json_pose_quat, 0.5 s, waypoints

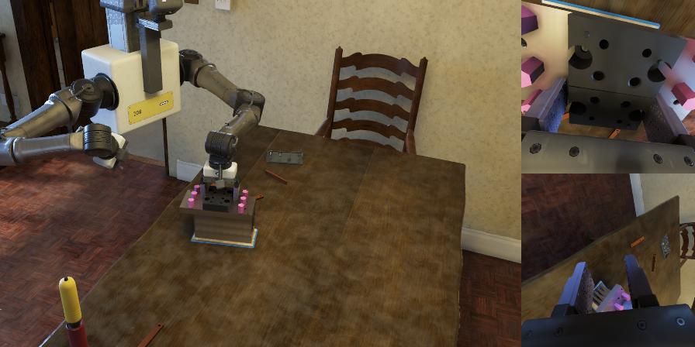R 326 -323 262, -37 61 -70, -13 71 69, 40. L 551 -124 143, 0 -1 -100, -84 -54 0, 90. Base. Camera 1512 -1136 1046, -54 67 -51, 77 64 4
{"right": {"position": [0.326, -0.323, 0.262], "rotation": [0.150, 0.132, -0.913, -0.356], "gripper": 0.040}, "left": {"position": [0.551, -0.124, 0.143], "rotation": [0.003, 0.877, -0.480, 0.002], "gripper": 0.090}, "base": [0.000, 0.000, 0.000]}

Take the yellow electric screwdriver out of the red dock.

{"right": {"position": [0.334, -0.337, 0.261], "rotation": [0.147, 0.080, -0.908, -0.384], "gripper": 0.073}, "left": {"position": [0.551, -0.124, 0.148]}}
